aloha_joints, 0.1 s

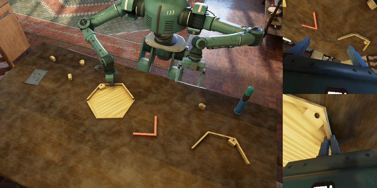R joints 64 49 -90 105 68 -76 -57, 413 -215 23, 0 0 -100, -91 -42 0, 8. L joints 109 73 -101 133 -108 76 -103, 430 275 265, 50 0 -87, -23 97 -13, 110. Torso joints 389. Base. Camera 1258 350 1111, -59 -24 -77, -38 92 0
[1.899, 1.283, -1.771, 2.313, -1.878, 1.325, -1.805, 1.00, 1.121, 0.864, -1.565, 1.839, 1.192, -1.329, -0.986, 0.07, 0.389, 0.000, 0.000, 0.000]

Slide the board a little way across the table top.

[1.899, 1.283, -1.771, 2.313, -1.879, 1.325, -1.805, 1.00, 1.110, 0.871, -1.581, 1.914, 1.163, -1.335, -0.923, 0.00, 0.390, 0.000, 0.000, 0.000]
